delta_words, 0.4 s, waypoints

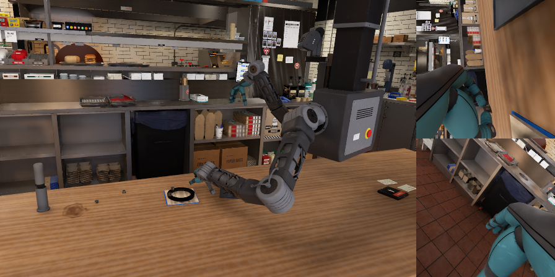R 177 250 1700, 0 100 0, -64 0 76, 96, tips 15 -12 123, 21 106 124, 4 106 125, -13 107 122. L -56 586 1350, -68 58 45, -48 10 -87, 3, tips 18 -35 106, 18 -60 107, 7 -45 63, -10 -44 56. Base. Camera 623, 1 27 96, 100 -3 0

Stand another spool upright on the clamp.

R right 0 tipaway 0 L left 34 down 2 near 48 tipnear 2 ccw 5 tipleft 8 close 3t500494497i501506498m500500500r500500500 B500500500
